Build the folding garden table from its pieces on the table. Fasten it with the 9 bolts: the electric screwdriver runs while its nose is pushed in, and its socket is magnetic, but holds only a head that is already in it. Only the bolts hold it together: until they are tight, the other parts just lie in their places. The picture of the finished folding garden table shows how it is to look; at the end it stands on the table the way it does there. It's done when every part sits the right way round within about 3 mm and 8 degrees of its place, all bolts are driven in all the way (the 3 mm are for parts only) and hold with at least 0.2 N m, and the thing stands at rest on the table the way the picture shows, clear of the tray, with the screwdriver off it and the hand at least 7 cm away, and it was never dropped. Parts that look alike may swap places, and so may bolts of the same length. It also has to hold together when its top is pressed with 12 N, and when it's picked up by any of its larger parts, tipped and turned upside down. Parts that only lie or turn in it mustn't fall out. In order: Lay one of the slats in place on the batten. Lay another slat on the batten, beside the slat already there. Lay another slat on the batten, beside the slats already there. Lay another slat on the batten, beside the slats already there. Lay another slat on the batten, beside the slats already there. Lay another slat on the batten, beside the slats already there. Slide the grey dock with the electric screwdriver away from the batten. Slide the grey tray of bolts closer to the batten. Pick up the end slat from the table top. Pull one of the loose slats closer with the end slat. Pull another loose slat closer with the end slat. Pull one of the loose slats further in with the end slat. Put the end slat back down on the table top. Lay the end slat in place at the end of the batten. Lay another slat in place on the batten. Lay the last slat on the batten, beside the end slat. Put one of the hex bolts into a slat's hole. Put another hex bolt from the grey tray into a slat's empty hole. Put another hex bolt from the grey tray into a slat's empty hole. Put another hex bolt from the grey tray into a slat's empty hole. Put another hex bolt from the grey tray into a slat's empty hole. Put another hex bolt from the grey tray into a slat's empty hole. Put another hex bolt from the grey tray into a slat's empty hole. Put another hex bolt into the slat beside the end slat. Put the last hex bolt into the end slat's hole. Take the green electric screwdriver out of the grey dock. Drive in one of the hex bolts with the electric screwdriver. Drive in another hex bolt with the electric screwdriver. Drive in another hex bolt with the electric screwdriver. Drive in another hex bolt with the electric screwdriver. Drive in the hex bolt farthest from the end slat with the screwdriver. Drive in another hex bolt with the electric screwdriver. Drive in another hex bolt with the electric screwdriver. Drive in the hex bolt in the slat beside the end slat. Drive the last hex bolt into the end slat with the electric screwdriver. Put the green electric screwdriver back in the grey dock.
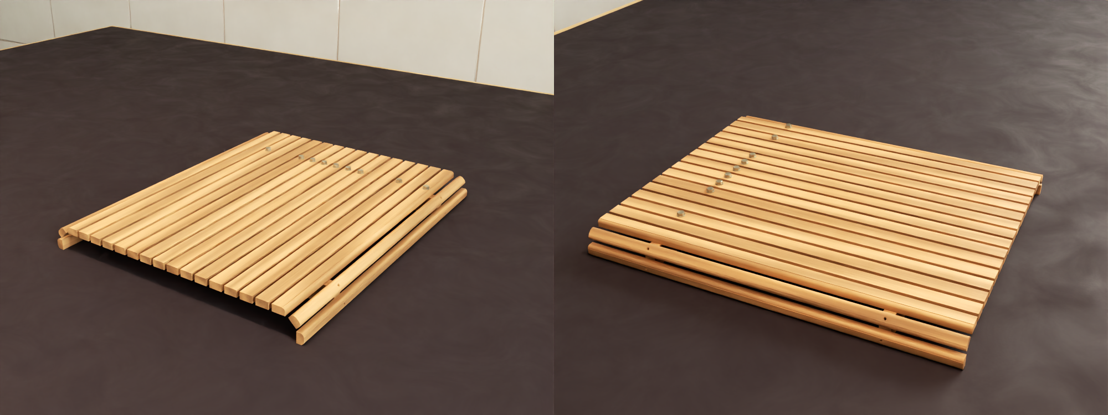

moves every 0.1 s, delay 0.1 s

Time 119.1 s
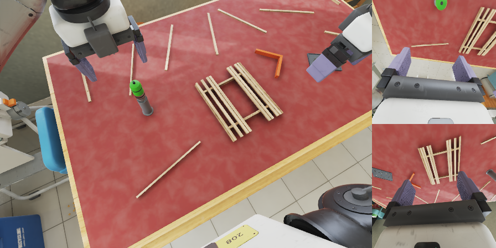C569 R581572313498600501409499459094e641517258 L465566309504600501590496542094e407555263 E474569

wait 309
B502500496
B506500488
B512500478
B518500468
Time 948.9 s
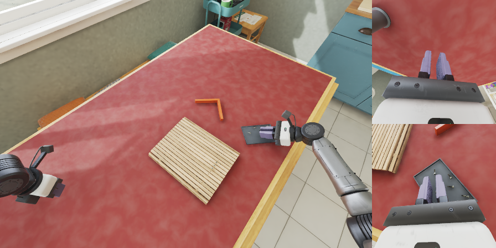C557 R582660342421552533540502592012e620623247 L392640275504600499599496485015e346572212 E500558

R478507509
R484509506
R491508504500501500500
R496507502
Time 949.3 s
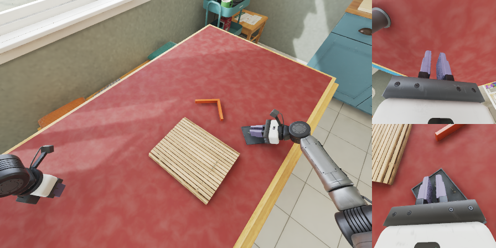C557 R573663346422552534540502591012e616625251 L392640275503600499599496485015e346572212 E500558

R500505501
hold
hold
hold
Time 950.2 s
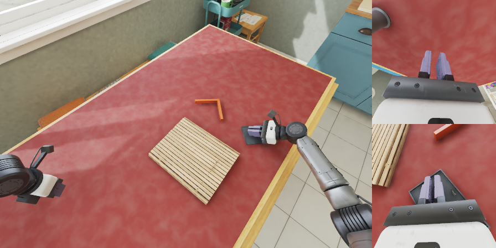C557 R572665346422552535541502591007e615626251 L392640275504600499599496485015e346572212 E500558

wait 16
R499500499
R499497499
R499491498
R498483497502499498500
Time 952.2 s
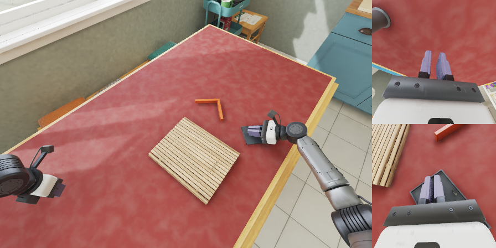C557 R572664346422552534541502591006e615626251 L392640275504600499599496485015e346572212 E500558

R494478494505496494500
R486475487510492487500
R478475478514488480500
R470480470518483473500
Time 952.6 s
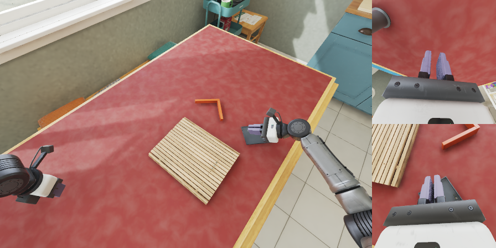C557 R568654342427559534533487593006e620623249 L392640275504600499599496485015e346572212 E500558

R467487467519479470500
R465493466518476469500
R465498466516474469500
R464500464514472469500
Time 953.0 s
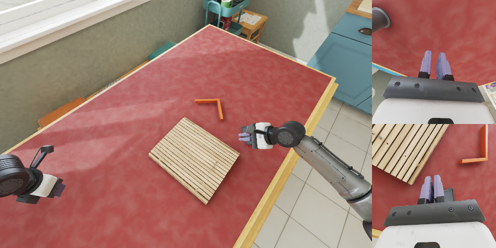C557 R554649329446578533491456589006e626616247 L392640275504600499599496485015e346572212 E500558

R464500464512471469500
R465501464509471470500e484497526
R466502465506470471500
R465504464504468471500
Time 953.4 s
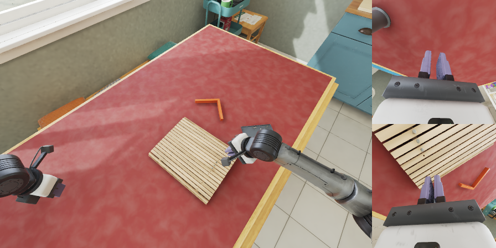C557 R538649312474592529432461562006e620614258 L392640275503600499599496485015e346572212 E500558

R464506464502467471500
R467511467499470474500
R474514474498475479500
R484517483498483486500
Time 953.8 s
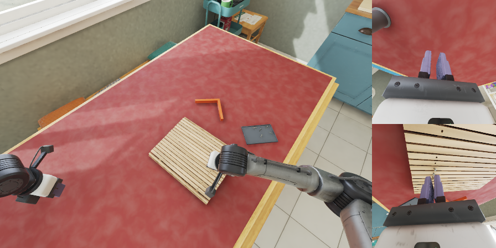C557 R524653299498597524404491525006e605616270 L392640275503600499599497485015e346572212 E500558

R492516490498491492500
R497512495
R499507499
R500504500500500500500
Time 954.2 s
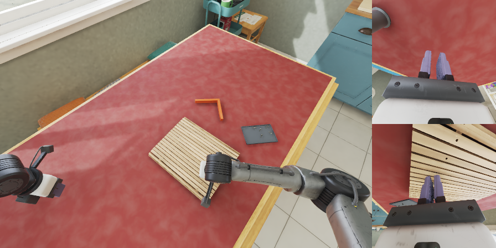C557 R522657296503597523401499517006e601618272 L392640275503600499599496485015e346572212 E500558

hold
hold
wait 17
R500501500
R499502499
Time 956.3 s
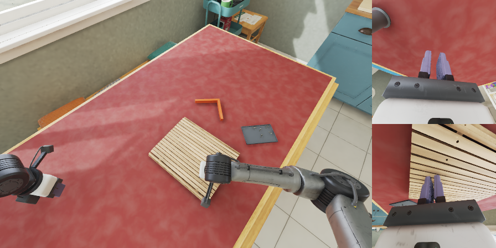C557 R522658296503597523401499517006e601618271 L392640275504600499599496485015e346572212 E500558

R499503499
R499503499
R500503500
R500503500
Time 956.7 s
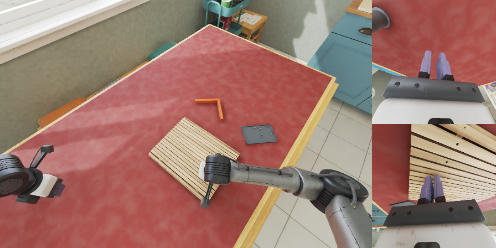C557 R522659296503597523401499517006e600619271 L392640275504600499599496485015e346572212 E500558

R500503500
hold
hold
hold
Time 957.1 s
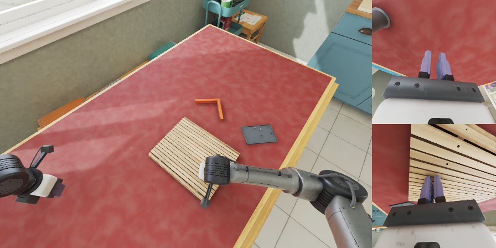C557 R522660296503597523401499517006e600619271 L392640275504600499599496485015e346572212 E500558

hold
hold
hold
R500500500500500500514
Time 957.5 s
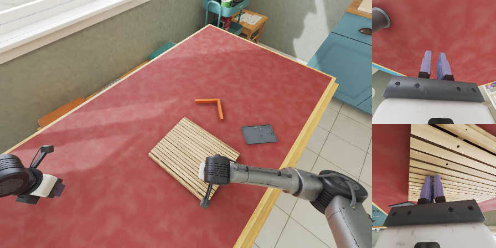C557 R522660296503597523401499517006e600619271 L392640275504600499599496485015e346572212 E500558

R500500500500500500506
hold
hold
hold
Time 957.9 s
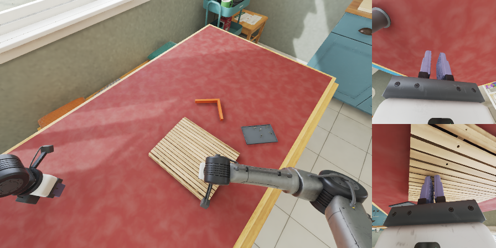C557 R522660296503597523401499517010e600619271 L392640275504600499599496485015e346572212 E500558

hold
hold
hold
hold
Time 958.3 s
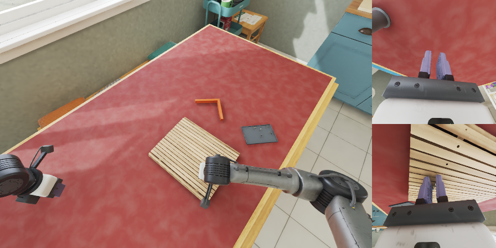C557 R522660296503597523401499517012e600619271 L392640275504600499599496485015e346572212 E500558

hold
hold
hold
hold
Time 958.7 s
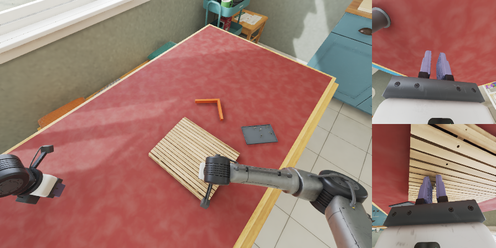C557 R522660296503597523401499517012e600619271 L392640275504600499599496485015e346572212 E500558

hold
hold
hold
hold
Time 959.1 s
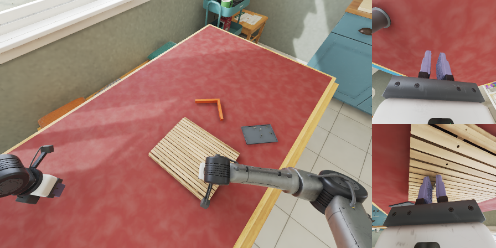C557 R522660296503597523401499517012e600619271 L392640275504600499599496485015e346572212 E500558

hold
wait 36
R500498500
R500495500500500500497e501495503
R501489500500500500506
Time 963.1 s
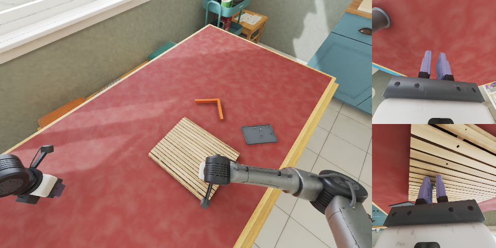C557 R522660296503597523401499517012e600619271 L392640275504600499599496485015e346572212 E500558

R503483501500501501500
R509479505501506503500
R517479509502513506500
R527484514503520510500
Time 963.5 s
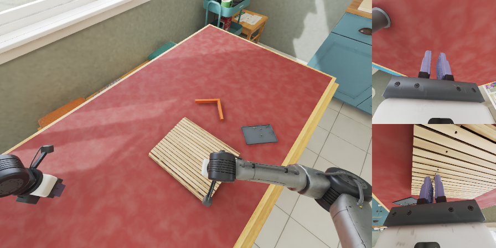C557 R524652297501597524403496523008e602616272 L392640275504600499599496485015e346572212 E500558

R536491519504526513500
R543496522504531516500
R547499525504534518500e540491463
R550500526503535520500
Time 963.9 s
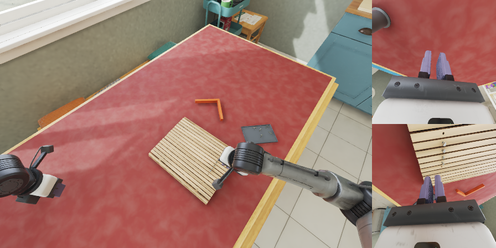C557 R540649305492595530422475558008e616614262 L392640275504600499599496485015e346572212 E500558

R550499526502535521500
R550499526500535522500
R549498526500534523500
R549499526499533524500
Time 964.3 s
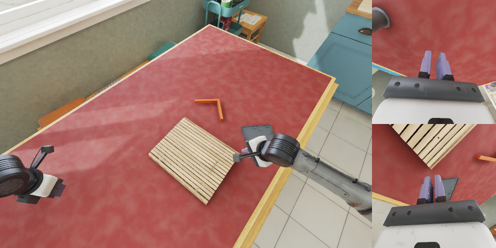C557 R561649316481590538471458586008e630610247 L392640275504600499599496485015e346572212 E500558

R549501524497532525500e517488476
R547502524495531525500
R545503524495529525500
R544509524494528525500
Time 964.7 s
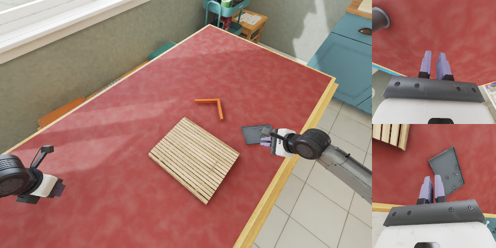C557 R581650326469584545528463589008e637605237 L392640275504600499599496485015e346572212 E500558

R545515524493528525500
R541518522493525524500
R535519519493521521500
R525516513495515515500
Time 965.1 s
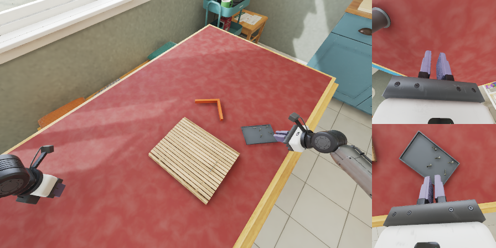C557 R599656335458575551568489572008e637608234 L392640275504600499599496485015e346572212 E500558

R516511508497509510500
R507506504498504505500
R502502501
hold
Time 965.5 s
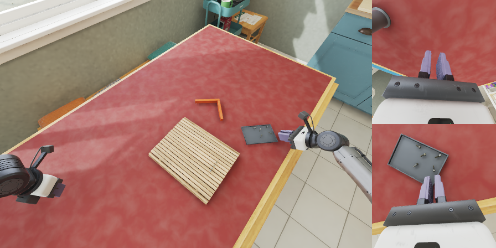C557 R605660339455572552577502564008e634612235 L392640275504600499599496485015e346572212 E500558

hold
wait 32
R500500500500500500505
R498501503
R495502506
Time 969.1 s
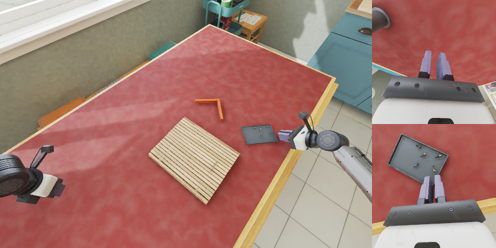C557 R604660338455572552577502564008e634612235 L392640275504600499599496485015e346572212 E500558

R489503512
R485504517
R484506519
R486507517500501500500
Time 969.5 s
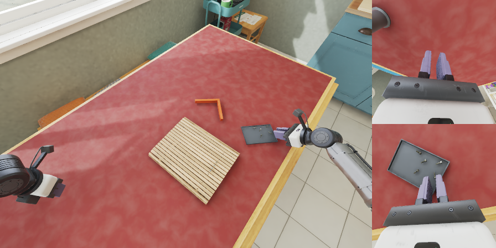C557 R600661343455572552577502564013e631614240 L392640275503600499599496485015e346572212 E500558

R491508511
R495508506500500499503
R498507502
hold
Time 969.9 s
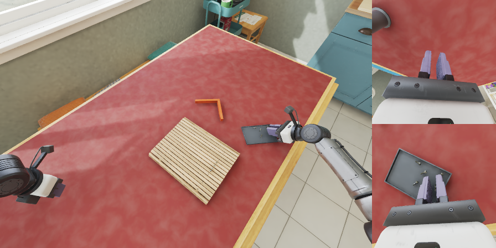C557 R596664348455573552577501564013e626617244 L392640275503600499599496485015e346572212 E500558

R500501500
R501501500500501500484
hold
hold
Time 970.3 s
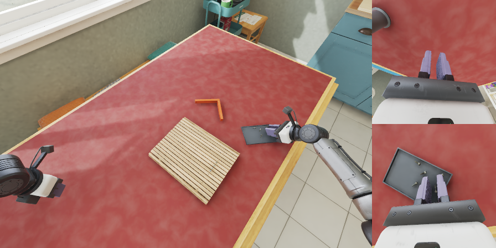C557 R596665348456573553577501564016e626618245 L392640275504600499599496485015e346572212 E500558

R500501499
hold
hold
R500501500
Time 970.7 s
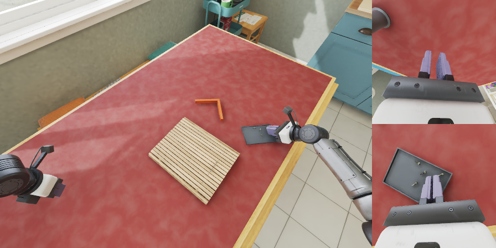C557 R596665348456573553577501563002e626618244 L392640275504600499599496485015e346572212 E500558

hold
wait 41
R500500500
R500498500
R499494501
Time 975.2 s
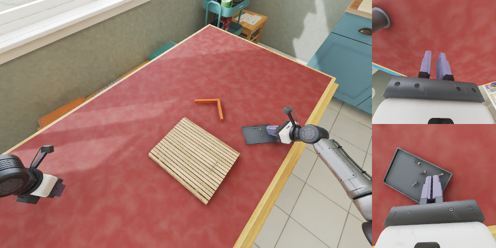C557 R596665348456573553577501563002e626618244 L392640275504600499599496485015e346572212 E500558

R497491501
R495491501e504494501
R494494500
R494498500
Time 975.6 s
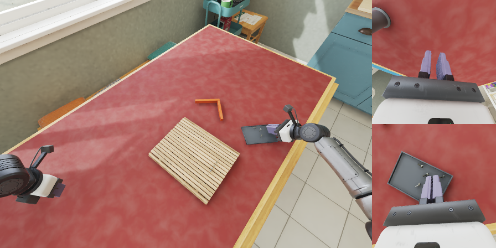C557 R594662348456573553578501563002e627616245 L392640275504600499599496485015e346572212 E500558

R494504500
R495508500
R497509500
R499506500
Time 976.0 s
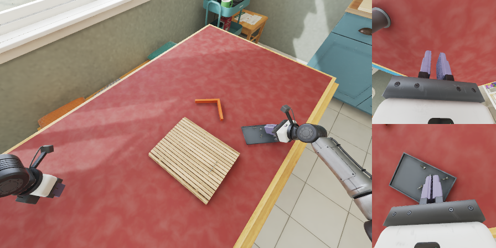C557 R592663348456573553577501563002e627616245 L392640275503600499599496485015e346572212 E500558

R500503500
hold
R500501500
hold
hold
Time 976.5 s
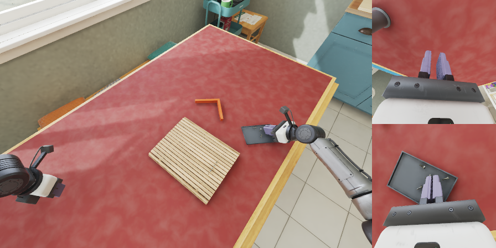C557 R592665348456573553577501563002e626617245 L392640275504600499599496485015e346572212 E500558

hold
hold
R500500500500500500514
R500500500500500500509
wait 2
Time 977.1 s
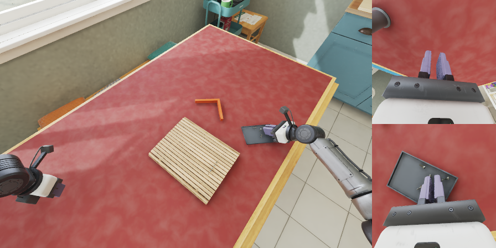C557 R592665348456573553577501563011e626617245 L392640275504600499599496485015e346572212 E500558

hold
hold
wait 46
R500498500
R500496500
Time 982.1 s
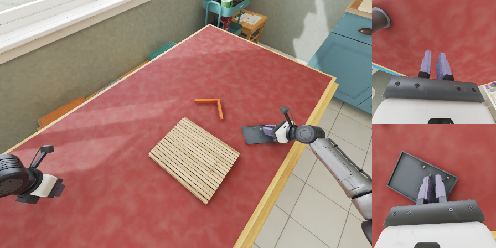C557 R592665348456573553577501563011e626617245 L392640275504600499599496485015e346572212 E500558

R501492499501500501505
R503486497502500502500
R507483492504500503500
R513484486507500506500
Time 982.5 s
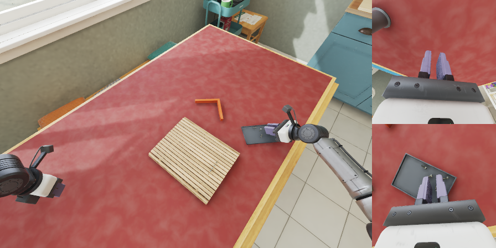C557 R593660348455571554578501563016e628616244 L392640275504600499599496485015e346572212 E500558

R517490480509500508497
R518497478510500508500
R515503481509500508500
R511506487507500506507
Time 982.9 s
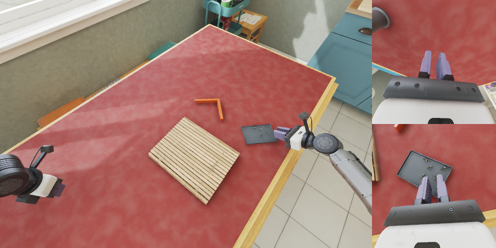C557 R600657340448558562577501563016e633615233 L392640275504600499599496485015e346572212 E500558

R506506493505500504500
hold
hold
R500500500
